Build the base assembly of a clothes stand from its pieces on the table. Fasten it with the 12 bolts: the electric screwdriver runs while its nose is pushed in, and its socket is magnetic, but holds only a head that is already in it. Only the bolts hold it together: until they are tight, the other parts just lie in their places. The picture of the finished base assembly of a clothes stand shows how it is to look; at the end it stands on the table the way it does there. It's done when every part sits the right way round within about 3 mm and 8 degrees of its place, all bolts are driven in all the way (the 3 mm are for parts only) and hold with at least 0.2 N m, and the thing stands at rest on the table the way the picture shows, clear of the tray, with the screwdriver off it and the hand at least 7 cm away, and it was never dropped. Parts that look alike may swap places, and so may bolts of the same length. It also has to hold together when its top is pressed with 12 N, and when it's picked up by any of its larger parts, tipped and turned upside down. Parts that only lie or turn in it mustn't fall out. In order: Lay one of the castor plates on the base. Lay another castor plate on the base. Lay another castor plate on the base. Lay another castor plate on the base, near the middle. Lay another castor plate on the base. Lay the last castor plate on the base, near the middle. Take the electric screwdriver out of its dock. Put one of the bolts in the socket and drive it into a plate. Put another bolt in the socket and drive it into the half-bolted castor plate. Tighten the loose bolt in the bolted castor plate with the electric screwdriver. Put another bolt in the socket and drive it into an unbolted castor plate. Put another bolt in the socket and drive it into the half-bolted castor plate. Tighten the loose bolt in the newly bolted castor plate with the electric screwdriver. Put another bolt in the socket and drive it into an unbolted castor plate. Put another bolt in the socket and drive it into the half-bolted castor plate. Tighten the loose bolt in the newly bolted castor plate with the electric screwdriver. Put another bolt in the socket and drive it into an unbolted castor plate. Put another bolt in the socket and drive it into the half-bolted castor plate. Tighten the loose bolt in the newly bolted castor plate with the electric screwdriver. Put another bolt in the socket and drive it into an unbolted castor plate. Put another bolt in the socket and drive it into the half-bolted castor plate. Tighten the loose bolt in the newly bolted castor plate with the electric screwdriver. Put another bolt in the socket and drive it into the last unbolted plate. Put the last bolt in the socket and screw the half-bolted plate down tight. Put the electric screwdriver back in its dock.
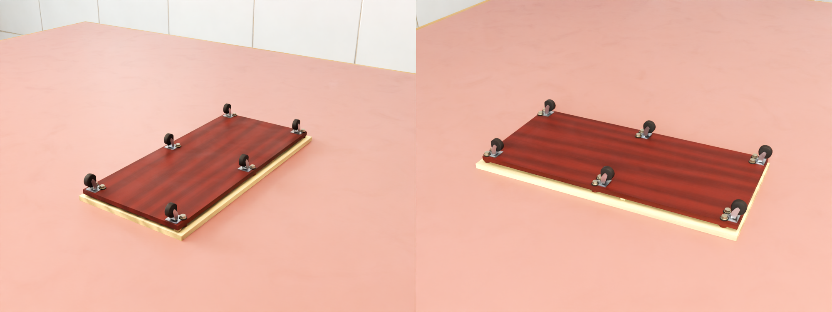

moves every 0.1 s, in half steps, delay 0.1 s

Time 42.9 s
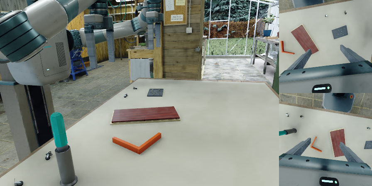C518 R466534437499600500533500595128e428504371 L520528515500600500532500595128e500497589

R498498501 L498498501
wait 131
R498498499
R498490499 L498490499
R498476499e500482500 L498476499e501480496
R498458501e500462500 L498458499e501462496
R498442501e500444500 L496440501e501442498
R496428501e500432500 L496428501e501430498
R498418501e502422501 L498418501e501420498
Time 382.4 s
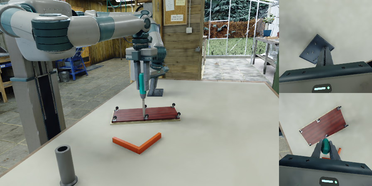C518 R502566452500600500582500442028e439503395 L515601545483596520425500434003e509487599

R495500503
R494500500
R496500499
R498498499
hold
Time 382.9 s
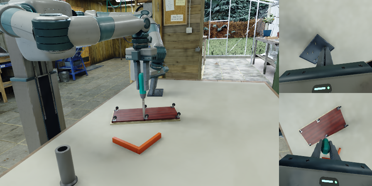C518 R502566453501600500582499442028e439502395 L515601545483596520425500434002e509487599

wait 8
R498498499
hold
hold
hold
hold
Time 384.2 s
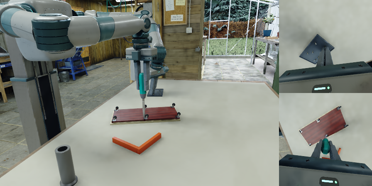C518 R502566452500600500582500442028e439502395 L515601545483596520425500434002e509487599

hold
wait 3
L498498499
L498482499
L497464497
L498444487493504502500
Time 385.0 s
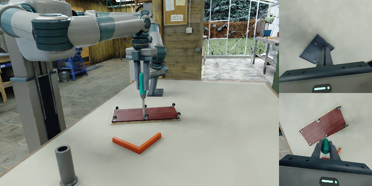C518 R502566452500600500582500442028e439502395 L515600545483596520425500434002e508486600

L498436470484510504500
L503442434469524506500
L505458397452536509500
L506472366438546507500e500530508
Re503494503 L504482349428552504500
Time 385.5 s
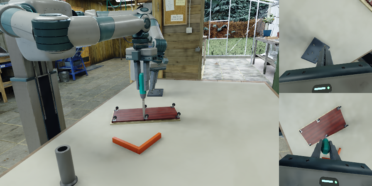C518 R502566452500600500582500442028e439503395 L516590534481598505417487446002e508484603

L504484343423554498500
L502484342421554493500
L500486344420552489500
L498484343419550485500
R498502499 L499482339419548478500
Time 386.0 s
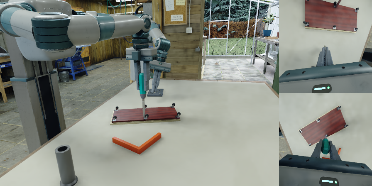C518 R502566452500600500582500442028e439502395 L517588504477591465405472491002e507497603

R496504499 L501482340420544475500
R496506499 L500486350424538474500
R498508499 L498496366433532474500
R498508499 L496512393450522479500
L494528419467512486500
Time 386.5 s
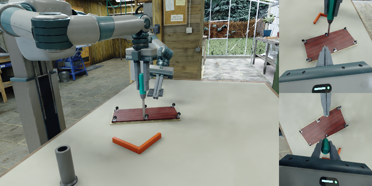C518 R502566452501600500582500442028e439502395 L517585478474571434404489526002e504515598

R498506499 L490540443
L488544457
L489538474
L491530487
L495522496
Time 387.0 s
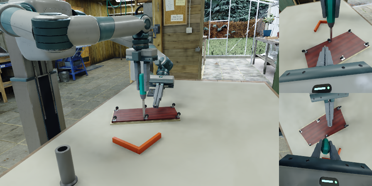C518 R502566452500600500582500442028e439502395 L515593465474562426405499532002e500528590

L496516501
L496512501
L496510501
L496508501
L498510501
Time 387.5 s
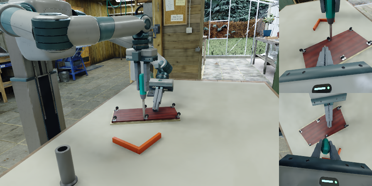C518 R502566452500600500582500442028e439502395 L515596465475562426405499532002e500530590

L498508501
L496510501
L496510501501500498500
hold
hold
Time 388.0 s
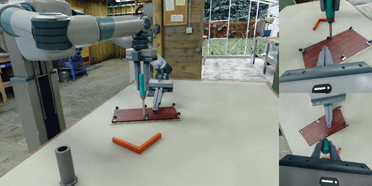C518 R502566452500600500582500442028e439502395 L515597465475561425405500532002e499531590

hold
hold
hold
hold
hold
hold
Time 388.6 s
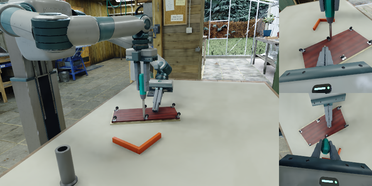C518 R502566452500600500582500442028e439502395 L515597465475561425405500532002e499531590

hold
hold
hold
hold
hold
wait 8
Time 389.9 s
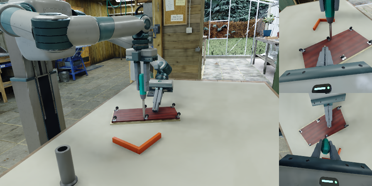C518 R502566452500600500582500442028e439502395 L515597465475561425405500532002e499531590

hold
hold
hold
hold
hold
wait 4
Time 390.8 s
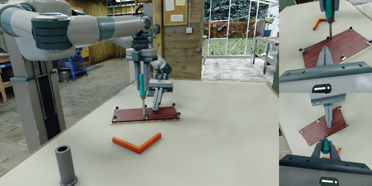C518 R502566452500600500582500442028e439502395 L515597465475561425405500532002e499531590

hold
hold
hold
hold
hold
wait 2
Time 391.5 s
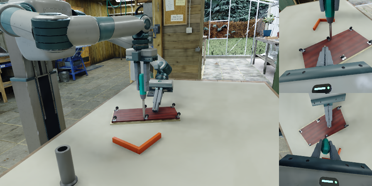C518 R502566452500600500582500442028e439502395 L515597465475561425405500532002e499531590

hold
hold
hold
hold
hold
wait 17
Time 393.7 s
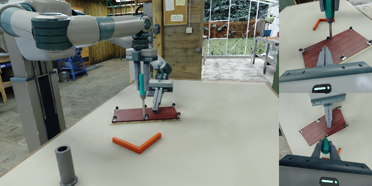C518 R502566452500600500582500442028e439502395 L515597465475561425405500532002e499531590

hold
hold
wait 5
R498500499
R498498499
R498494499
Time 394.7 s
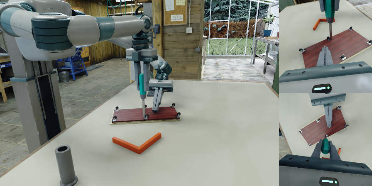C518 R502566452500600500582500442028e439502395 L515597465475561425405500532002e499531590

R498492501
R496488501
R496486501
R496480501
R498480501
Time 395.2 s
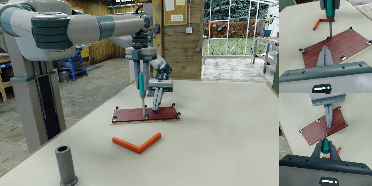C518 R501565452500600500582500442028e439501395 L515597465475561425405500532002e499531590

R497474503
R496464505 L496508501
R495446509 L493492502500500500500
R496430515 L490474507498500501500
R498420537 L476454526488500505500e497496545
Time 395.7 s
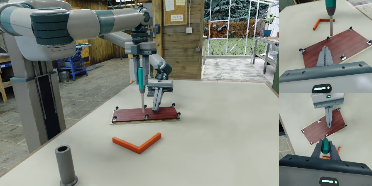C518 R501557453500600500582500442028e440497395 L514596465475561425405500532002e499530591

R501414561 L462440543477500508500
R502420571 L449442552470500510500
R505436568 L445450544468502511500
R504466545 L454466516
R504492522 L464482487
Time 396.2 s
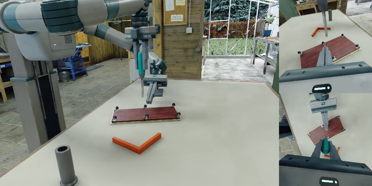C518 R502544465500600500582500442028e447490402 L506586473472547416405500532002e495534606

R500508506 L474494469
R498514499 L482498468498500501500
L486498475
L490496483
L493496490
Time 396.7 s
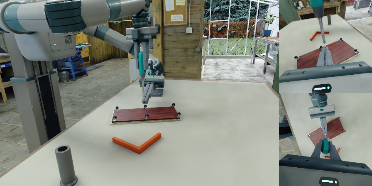C518 R502546466500600500582500442028e447491403 L503586467471544415405499532002e495536603

hold
hold
hold
hold
L498498499
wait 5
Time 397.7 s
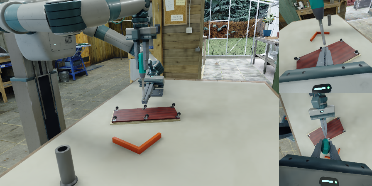C518 R502546466500600500582500442028e447491403 L503586466471544415405500532002e495536602

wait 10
R498500499
R498504499
R496506499
R496508499
R496508499
R498506499
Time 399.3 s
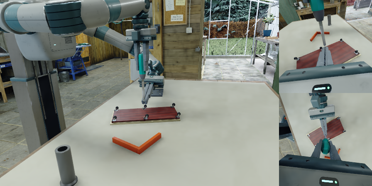C518 R502547465500600500582500442028e447492402 L503586466471544415405500532002e495536602

R498504499
R498504501
R496504501
R496504501
hold
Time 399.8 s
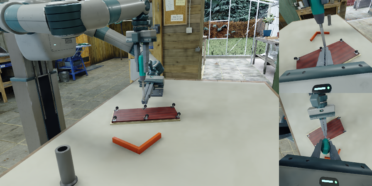C518 R502549465500600500582500442028e447493402 L502586466471544415405500532002e495536602

R498502501
R498500501
R498496501
hold
hold
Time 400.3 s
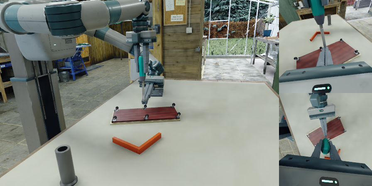C518 R502549466501600500582499442028e447493402 L503586466471544415405500532001e495536602

hold
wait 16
R498496499
hold
hold
hold
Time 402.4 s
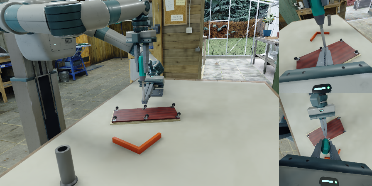C518 R502549465500600500582500442028e447493402 L503585466471544415405500532002e495536602

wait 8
L498498501500500500515
L498498501500500500513
hold
hold
hold
R496494501 L500494508
R496492501 L503486518
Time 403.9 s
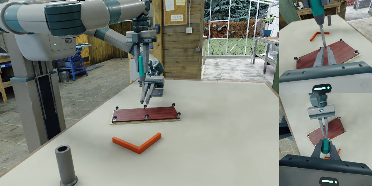C518 R502549465500600500582500442028e447493402 L502586467471544415405499532015e495536602

L507480527
R498492501 L507478531
L505484524
R498494499 L502490515
hold
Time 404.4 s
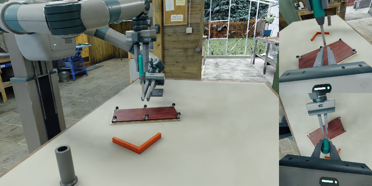C518 R502548466500600500582500442028e447492402 L504583471471544415405500532015e495535607

hold
hold
hold
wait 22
L499496504501500498500
L505492518500502494500
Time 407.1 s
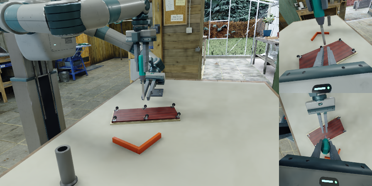C518 R502548465500600500582500442028e447492402 L504583472471544415405500532015e495534607

L511488541501506484504
L520494573504516457500
R496496499 L527502600506526429505
R496502484 L537510623511538405500
R494508463 L541510637514548394503
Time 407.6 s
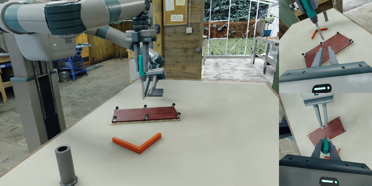C518 R502548465500600500582500442028e447492402 L508583486477555419414528543023e494528618

R492518435 L546508643519556391500e494424586
R491526416 L547510645523562392504
R491532418 L549510646528566396500
R494536436 L550508648532570399504
R496536463 L550506648536574404500
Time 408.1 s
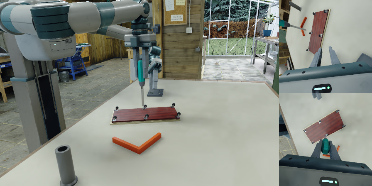C518 R501553453500600500582500442028e441495395 L517585511494574433467561572034e492516632

R499534483 L550506650540576407504e477440564
R499526496 L550506650544580413500
R500522500 L549504652547582416503
R500518500 L549504648552580423500
R501516502 L543506638552576430500
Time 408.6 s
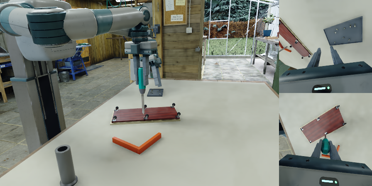C518 R501560449500600500582500442028e438499393 L528586544517588456549531581041e485503649

R499512502 L532520603542558448500
R500510500 L520532566530538467500
R498508499 L511538532517520484500
R501506498 L504536514
R501506498 L501528504
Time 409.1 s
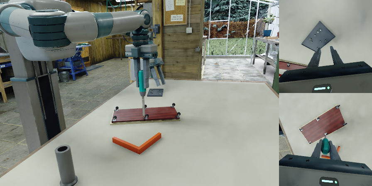C518 R502563450500600500582500442028e438500394 L533592558528591468574501567041e482502653

R500504500 L498522501
R500504500 L498514501
R498504499
R498504499
R496504499
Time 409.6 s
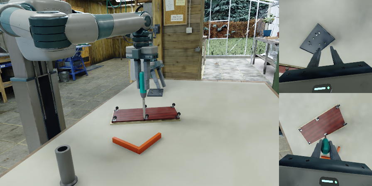C518 R502564450500600500582500442028e438501394 L533595558528591468574501567041e482504652

R497504497
hold
hold
R496498499
hold
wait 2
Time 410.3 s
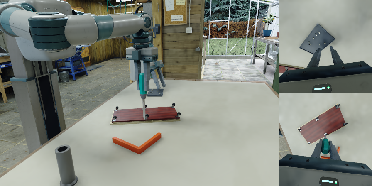C518 R502565449500600500582500442028e438502394 L533595558528591468574501567041e482504652

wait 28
L496498501502500501479
L493504504505502504500
L489510509510504507487
L488514511512506510500
R498500499 L491514510510506509500e516492482
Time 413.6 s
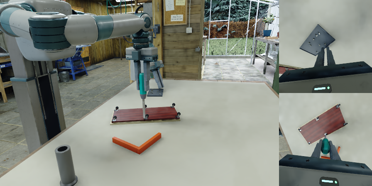C518 R502565449500600500582500442028e438502394 L532596559526592471575500566011e483504651

R498502501 L491512508
R498502501 L494510505
L498510501
R498498501 L496510499
R496498499 L499510498
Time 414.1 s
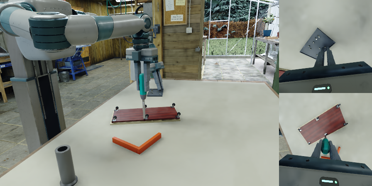C518 R502566450500600500582500442028e438502394 L531599560522594473576501565011e484503650

R499498498 L498508499
R501500496 L498506499
R502500499 L498504499500500500503
R502500501
R501500504 L498500499500500500493
